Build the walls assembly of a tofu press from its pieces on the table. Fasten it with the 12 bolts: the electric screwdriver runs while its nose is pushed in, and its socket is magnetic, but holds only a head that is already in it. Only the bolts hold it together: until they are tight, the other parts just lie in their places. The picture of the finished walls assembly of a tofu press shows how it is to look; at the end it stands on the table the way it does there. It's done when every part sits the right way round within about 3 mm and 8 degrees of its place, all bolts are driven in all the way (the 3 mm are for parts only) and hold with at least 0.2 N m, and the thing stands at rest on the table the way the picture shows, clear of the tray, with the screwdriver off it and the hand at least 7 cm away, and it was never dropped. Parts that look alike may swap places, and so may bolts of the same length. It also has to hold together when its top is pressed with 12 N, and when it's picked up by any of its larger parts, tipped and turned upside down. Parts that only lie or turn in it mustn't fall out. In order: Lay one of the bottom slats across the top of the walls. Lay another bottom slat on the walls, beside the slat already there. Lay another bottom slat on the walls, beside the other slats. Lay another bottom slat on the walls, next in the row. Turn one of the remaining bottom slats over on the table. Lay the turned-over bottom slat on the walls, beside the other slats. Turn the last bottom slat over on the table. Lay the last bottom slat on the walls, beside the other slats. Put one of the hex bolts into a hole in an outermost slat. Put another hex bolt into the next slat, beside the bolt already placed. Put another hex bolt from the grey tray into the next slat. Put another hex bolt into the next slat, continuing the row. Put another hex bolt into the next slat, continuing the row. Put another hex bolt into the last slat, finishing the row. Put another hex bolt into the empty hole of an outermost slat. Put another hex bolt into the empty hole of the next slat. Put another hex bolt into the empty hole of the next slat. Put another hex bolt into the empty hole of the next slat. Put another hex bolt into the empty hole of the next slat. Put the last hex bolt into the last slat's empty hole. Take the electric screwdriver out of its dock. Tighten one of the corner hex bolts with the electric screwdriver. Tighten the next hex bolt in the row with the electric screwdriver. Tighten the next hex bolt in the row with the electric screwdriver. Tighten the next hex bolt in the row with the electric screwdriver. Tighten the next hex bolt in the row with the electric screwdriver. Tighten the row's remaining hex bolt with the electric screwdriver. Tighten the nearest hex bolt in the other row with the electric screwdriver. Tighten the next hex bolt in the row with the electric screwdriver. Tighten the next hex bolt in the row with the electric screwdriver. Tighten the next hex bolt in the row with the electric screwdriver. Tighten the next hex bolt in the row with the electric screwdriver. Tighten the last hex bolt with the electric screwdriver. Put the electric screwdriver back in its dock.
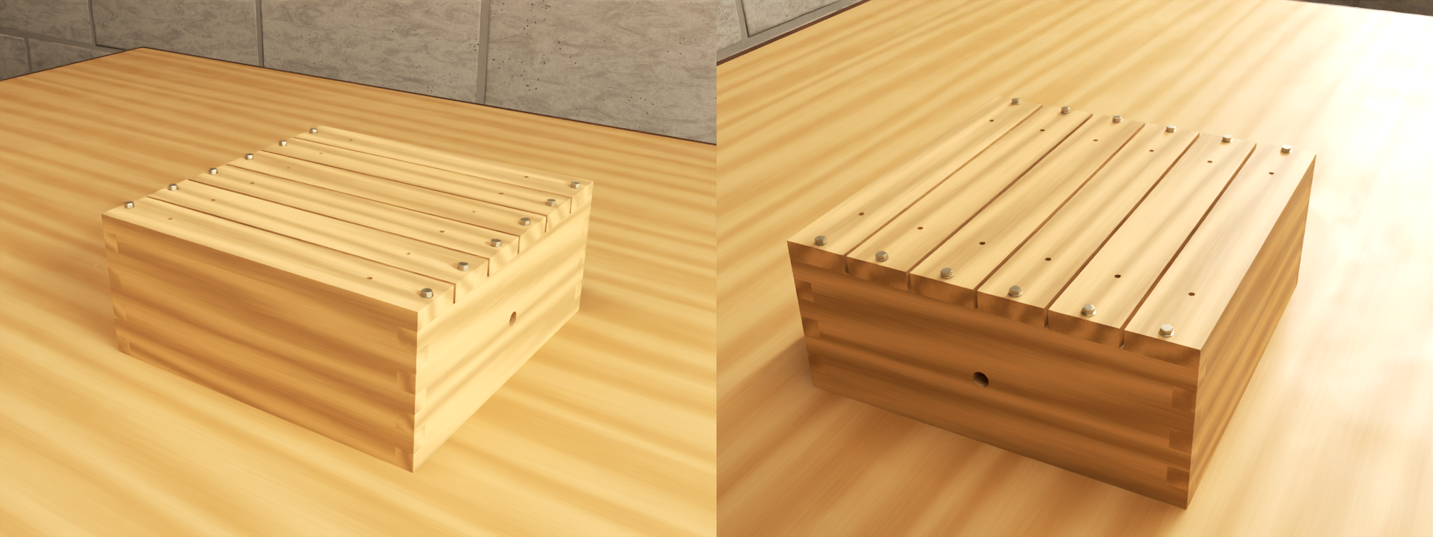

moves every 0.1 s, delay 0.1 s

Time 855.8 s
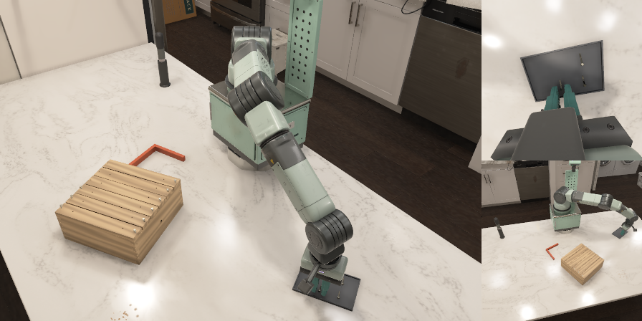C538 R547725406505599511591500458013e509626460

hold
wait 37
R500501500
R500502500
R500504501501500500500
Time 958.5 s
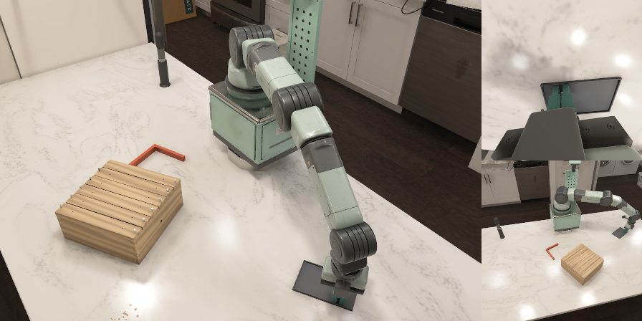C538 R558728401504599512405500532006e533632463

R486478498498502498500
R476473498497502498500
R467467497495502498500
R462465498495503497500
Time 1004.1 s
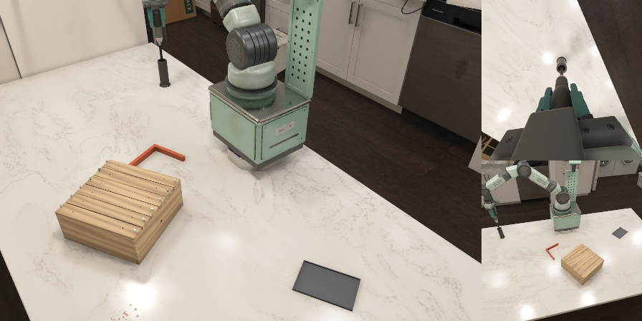C538 R421661669500600500597501525034e472576612

R487475466500494500500e503481481
R484488455500493500500
R485494450500492500500
R487495448499492500500
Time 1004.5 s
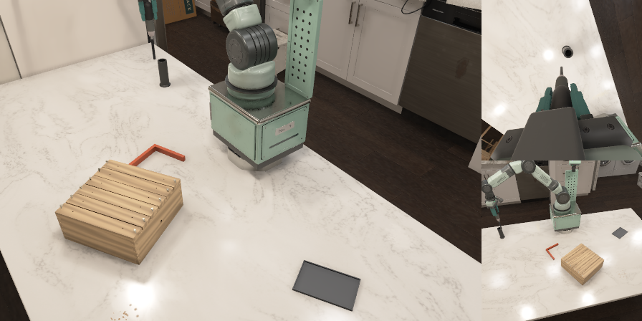C538 R416652654499600500594500533034e473568603

R490496450499492499500
R491496449500492500500
R492495449500491500500
R492495447499491500500
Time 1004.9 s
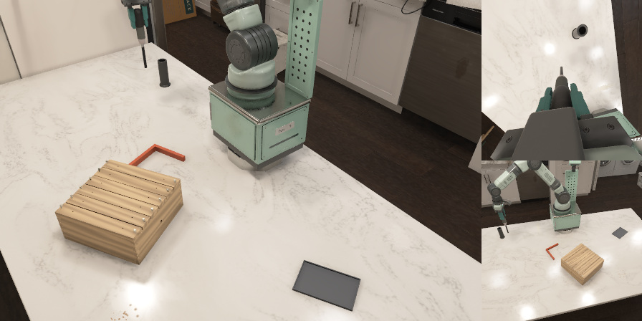C538 R411651632500600500590500544034e473560592

R493497447499491500500
R494498445500490500500e505490480
R495498447500490500500
R496498448500490500500
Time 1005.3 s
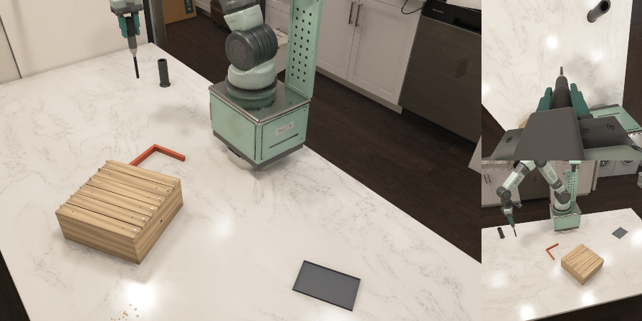C538 R408650607500600500582500558034e475554581

R495499447500489500500
R495500447500489499500
R495500446499489499500
R496499447499489500500
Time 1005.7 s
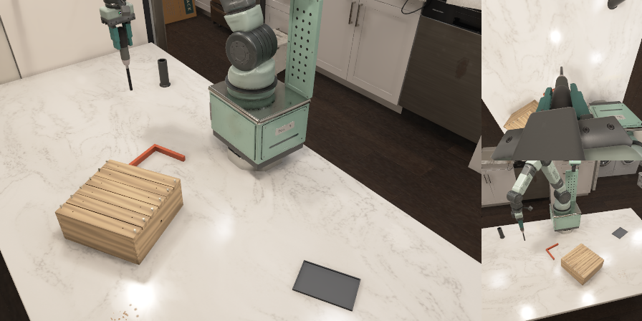C538 R405650587501600500573500569034e475552574

R498499447500488500500
R500499448500488500500
R502499447499488500500
R501501448499488500500e496500490
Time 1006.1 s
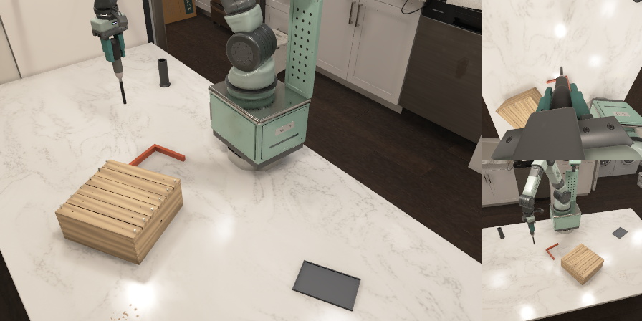C538 R404650564501600500559500580034e475550567

R500504445500488500500
R498506444500488500500
R497504445500488500500
R496504448500489500500
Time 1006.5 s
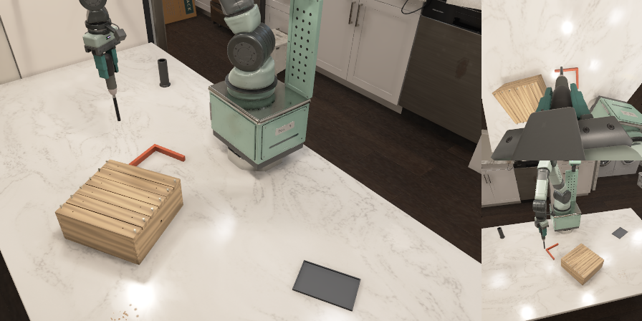C538 R404652540501600500544500590034e471551562

R495506450499489500500
R495507449499489500500
R497506449500489500500
R499505451500490500500e480512484
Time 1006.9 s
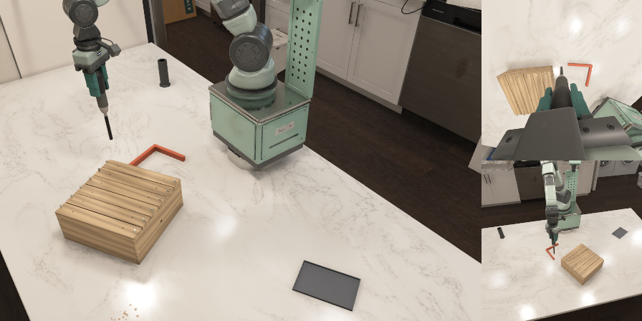C538 R402655519501600500529500596034e463555555

R500505459500492500500
R501506468500494500500
R501507481
R500506493499499500500
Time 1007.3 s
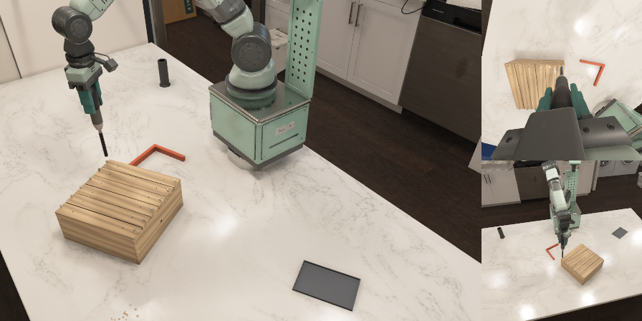C538 R401657503501600501518499598034e456559549

R500503499
hold
R500499500
hold
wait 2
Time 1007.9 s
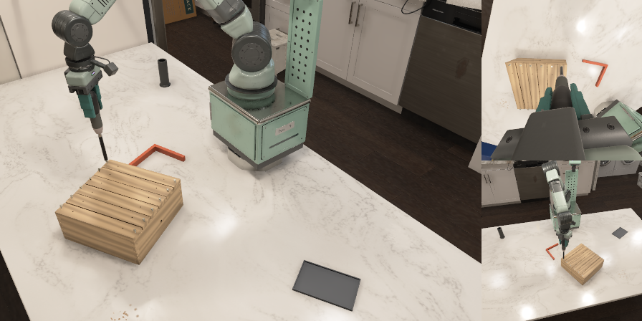C538 R401659502501600500518500598034e455560548

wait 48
R500499501
R499500503
R499502503
R500504501
R500504500
R500505500
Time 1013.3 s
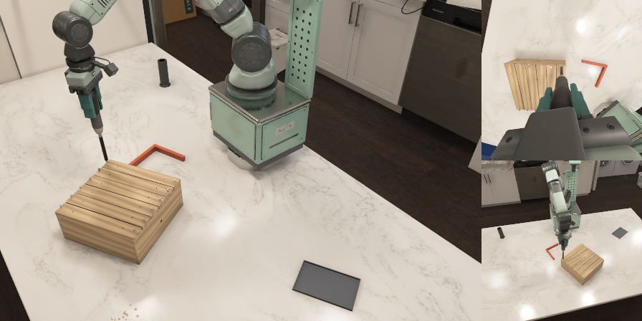C538 R401660503501600500518500598034e454561548

R500505500
R500505500
hold
hold
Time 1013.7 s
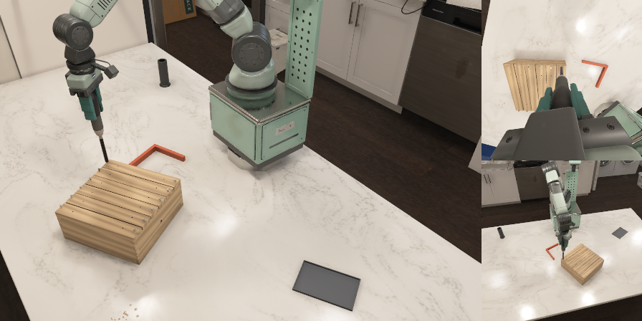C538 R401661503501600500518500598034e454561548

R500504500
R500505500
hold
R500505500
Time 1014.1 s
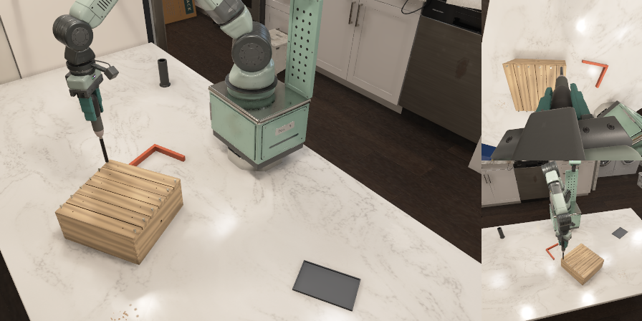C538 R401662502502600500518500598034e454561548

hold
hold
R501504500
hold
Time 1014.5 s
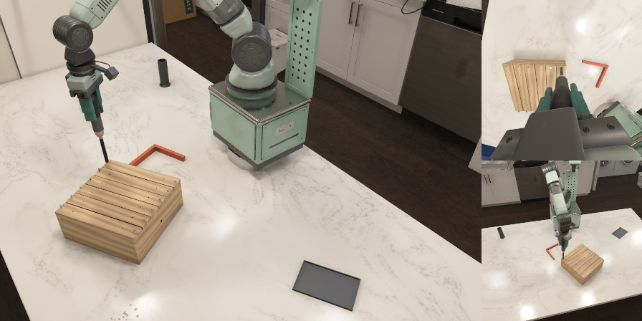C538 R401662502502600500518500598034e454561548

R501505500
hold
R501504500
hold
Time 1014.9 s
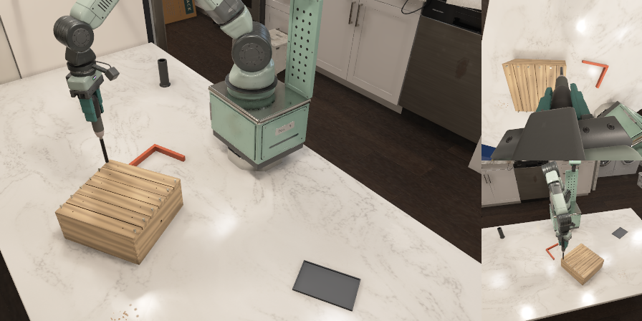C538 R401662502501600500518500598034e454561548

hold
R500504500
hold
hold
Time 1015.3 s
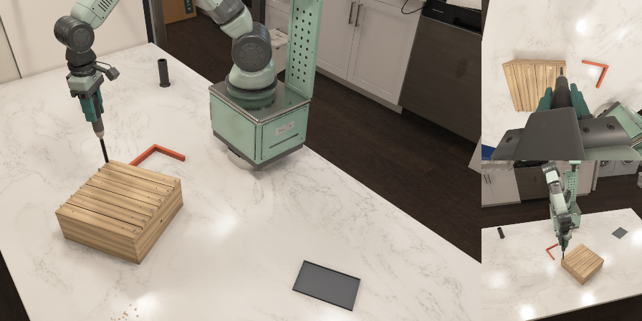C538 R401662502501600500518500598034e454561548

hold
R501505500
hold
R500504500
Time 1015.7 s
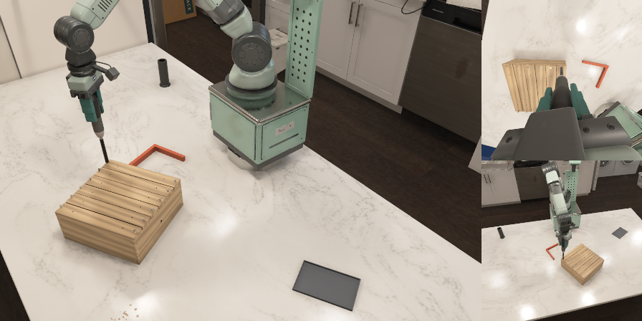C538 R401663502501600500518500598034e454561548

hold
hold
hold
R501504500
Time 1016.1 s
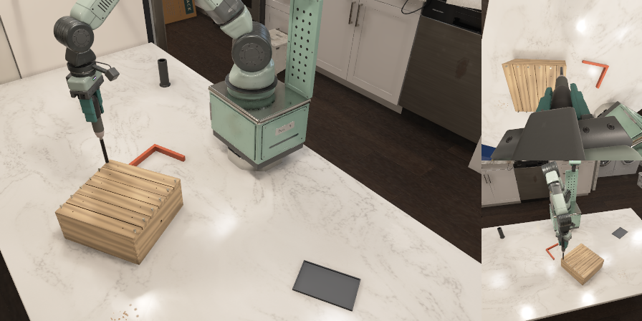C538 R401663502501600500518500598034e454561548

hold
hold
R500504500
R500505500
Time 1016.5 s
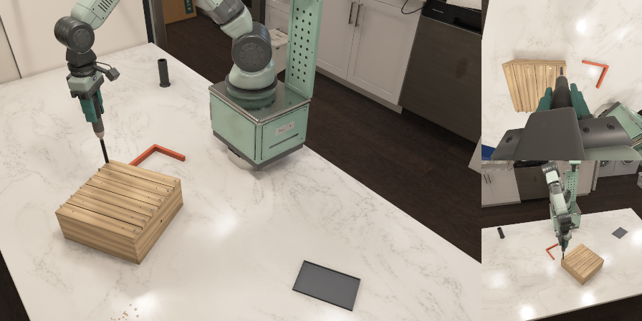C538 R401663502501600500518500598034e454561548

hold
hold
hold
hold
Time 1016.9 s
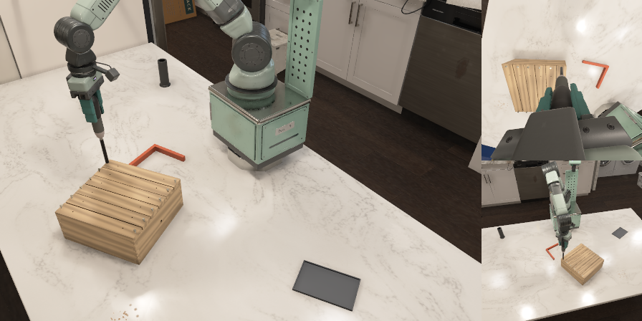C538 R401663502501600500518500598034e453561548

hold
hold
hold
hold
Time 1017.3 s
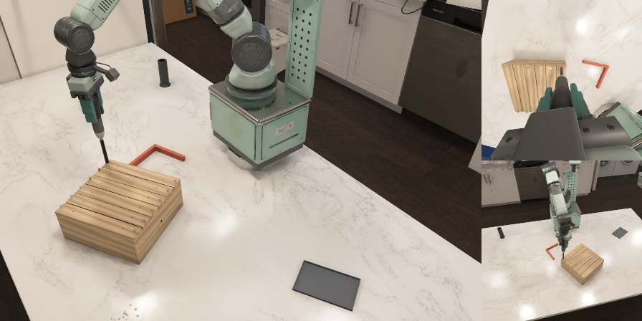C538 R401663502501600500518500598034e453562548

hold
R500505500
hold
R501504500
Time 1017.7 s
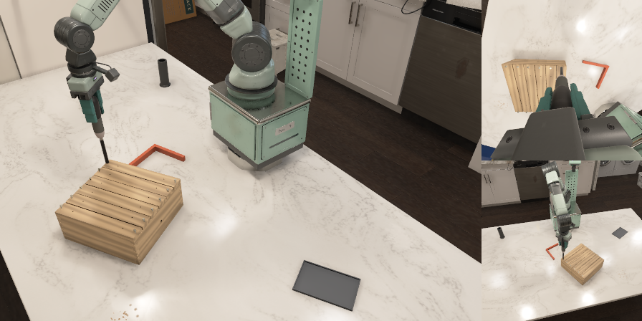C538 R401663502501600500518500598034e453562548

hold
hold
R500504500
hold
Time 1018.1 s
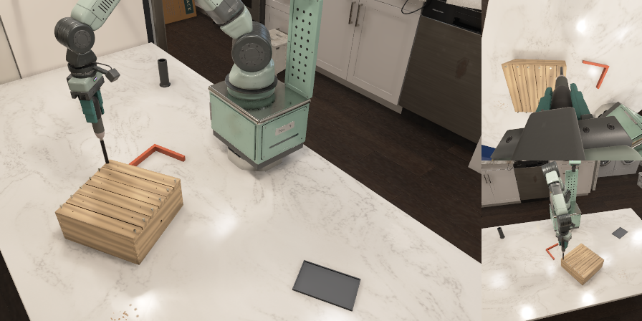C538 R401663503501600500518500598034e453562548

hold
R500505500
hold
hold
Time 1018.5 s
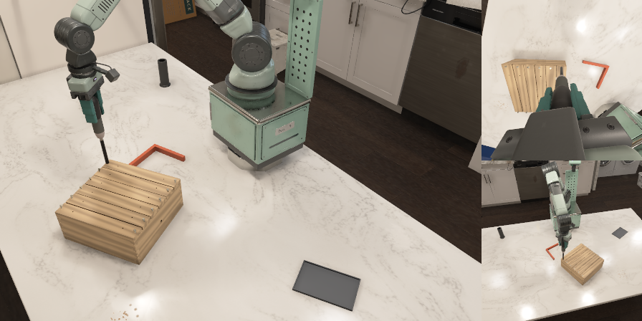C538 R401663503501600500518500598034e453562548

R501504500
hold
hold
R500504500
